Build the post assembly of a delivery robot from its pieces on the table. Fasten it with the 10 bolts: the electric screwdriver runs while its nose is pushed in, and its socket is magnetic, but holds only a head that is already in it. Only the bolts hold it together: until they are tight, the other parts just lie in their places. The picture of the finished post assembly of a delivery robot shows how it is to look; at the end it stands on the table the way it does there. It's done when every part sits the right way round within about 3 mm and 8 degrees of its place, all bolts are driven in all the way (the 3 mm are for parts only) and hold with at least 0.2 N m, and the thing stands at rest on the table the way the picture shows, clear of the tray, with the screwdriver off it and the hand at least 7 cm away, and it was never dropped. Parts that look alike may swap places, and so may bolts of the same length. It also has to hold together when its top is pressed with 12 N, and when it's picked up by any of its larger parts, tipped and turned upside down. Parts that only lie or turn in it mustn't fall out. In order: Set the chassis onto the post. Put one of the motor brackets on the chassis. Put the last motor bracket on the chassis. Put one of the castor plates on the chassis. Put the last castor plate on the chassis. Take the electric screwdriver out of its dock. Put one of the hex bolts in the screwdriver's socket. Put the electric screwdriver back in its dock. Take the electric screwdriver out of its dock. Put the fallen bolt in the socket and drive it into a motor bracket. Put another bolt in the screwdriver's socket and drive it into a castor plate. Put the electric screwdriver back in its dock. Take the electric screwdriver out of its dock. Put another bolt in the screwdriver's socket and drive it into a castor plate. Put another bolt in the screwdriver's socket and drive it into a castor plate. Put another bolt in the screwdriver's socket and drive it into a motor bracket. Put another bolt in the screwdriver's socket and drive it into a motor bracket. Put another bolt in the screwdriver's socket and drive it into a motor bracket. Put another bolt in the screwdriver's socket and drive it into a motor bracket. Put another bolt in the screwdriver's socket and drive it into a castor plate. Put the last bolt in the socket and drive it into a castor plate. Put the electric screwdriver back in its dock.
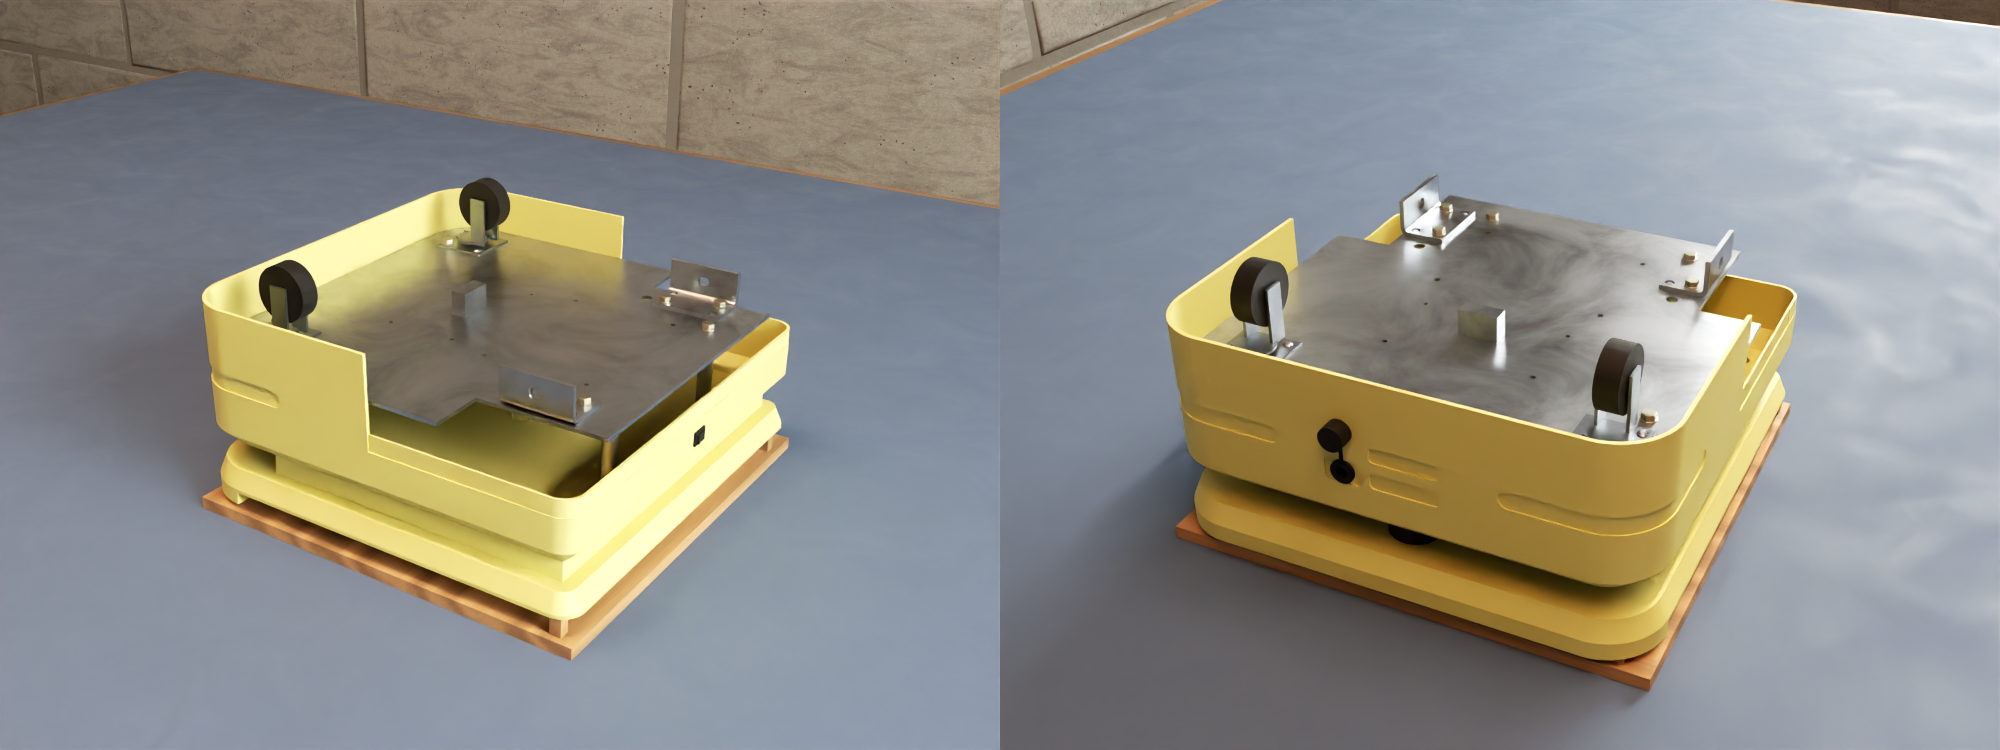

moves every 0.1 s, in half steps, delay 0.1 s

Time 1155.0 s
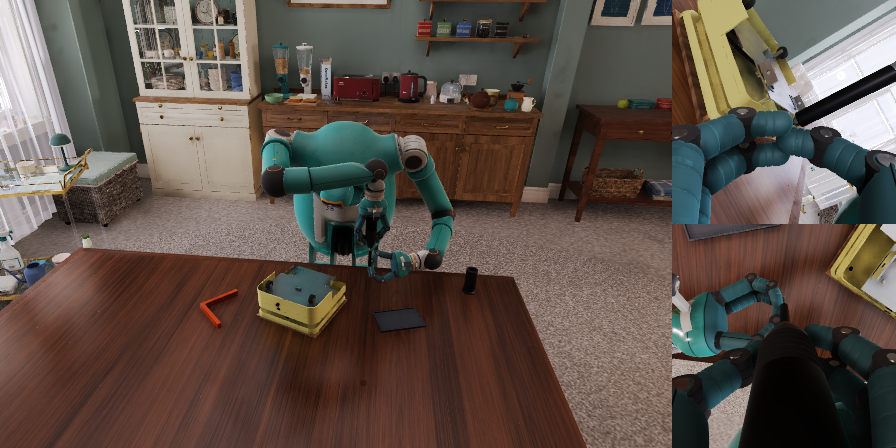C527 R529676563498600501404498473021t500481646i512522646m488516646e456624556 L528705563403501476486417554000t500504629i512497630m488497630e609695647

R496500500500400500500 L498498501
R498500501500460500500
R503498501500542500500
R504498500500590500500
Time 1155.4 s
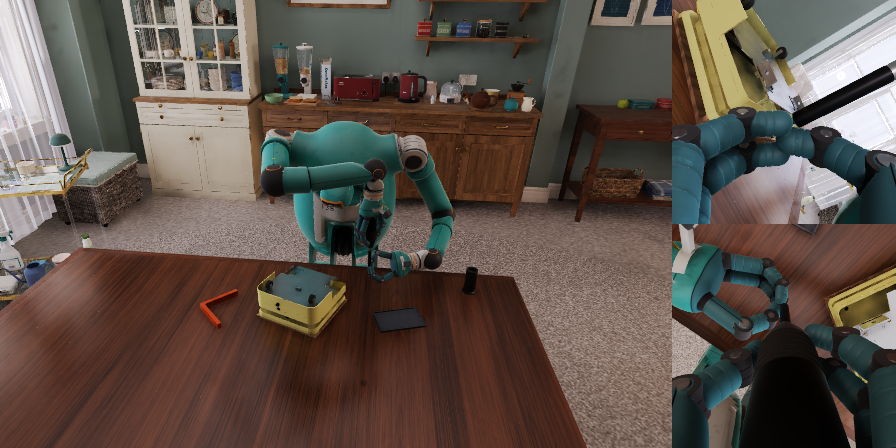C527 R529676563498600500418498442021t500481646i512522646m488516646e456623556 L528704563403501476486417554000t500504628i512497630m488497630e609695647

R504498500500606500500
R504498498500610500500
R503498496500610500500
R503498496500608500500
